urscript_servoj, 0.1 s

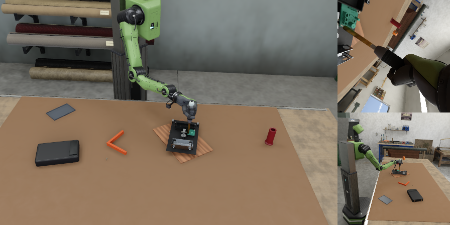R joints 26 15 75 -15 -76, 732 -343 976, 71 -70 -6, 70 72 -3, 0, tips 35 64 103, 20 38 67, 5 37 67, -9 35 60. Torso joints 720. Base. Camera 1466 -1391 1953, -52 61 -60, 74 67 4
servoj([0.4465, 0.2571, 1.3104, -0.2638, -1.3331])
rq_move(255)
set_thumb([0.035, 0.064, 0.103])
set_index([0.020, 0.038, 0.067])
set_middle([0.005, 0.037, 0.067])
set_ring([-0.009, 0.035, 0.060])
set_torso([0.720])
set_base([0.000, 0.000, 0.0000])

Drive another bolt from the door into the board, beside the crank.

servoj([0.4431, 0.2553, 1.3130, -0.2646, -1.3323])
set_thumb([0.034, 0.065, 0.102])
set_index([0.020, 0.045, 0.058])
set_middle([0.005, 0.047, 0.059])
set_ring([-0.010, 0.044, 0.053])
set_base([0.000, 0.000, -0.0001])
